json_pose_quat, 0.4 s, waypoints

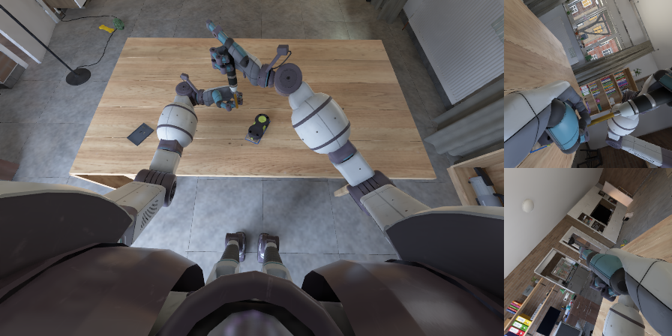R 559 168 1155, -42 91 6, 91 42 -2, 0, tips 85 117 98, 32 48 80, 7 44 72. L 590 91 956, -74 -66 15, -65 75 13, 0, tips 18 -56 131, 29 -60 134, 8 -54 92. Base. Camera 109 3 1504, 36 2 -93, 6 -100 0
{"right": {"position": [0.559, 0.168, 1.155], "rotation": [0.616, -0.374, -0.575, -0.387], "gripper": 0.000, "thumb": [0.085, 0.117, 0.098], "index": [0.032, 0.048, 0.080], "middle": [0.007, 0.044, 0.072]}, "left": {"position": [0.590, 0.091, 0.956], "rotation": [0.723, 0.272, -0.594, 0.224], "gripper": 0.000, "thumb": [0.018, -0.056, 0.131], "index": [0.029, -0.060, 0.134], "middle": [0.008, -0.054, 0.092]}, "base": [0.000, 0.000, 0.000]}

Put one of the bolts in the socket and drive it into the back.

{"right": {"position": [0.558, 0.168, 1.155], "rotation": [0.613, -0.371, -0.580, -0.388], "thumb": [0.084, 0.118, 0.099], "index": [0.032, 0.050, 0.077], "middle": [0.007, 0.048, 0.069]}, "left": {"position": [0.590, 0.091, 0.963], "rotation": [0.697, 0.293, -0.619, 0.213], "thumb": [0.024, -0.052, 0.134], "index": [0.028, -0.065, 0.135], "middle": [0.008, -0.054, 0.093]}, "base": [0.001, 0.000, 0.000]}
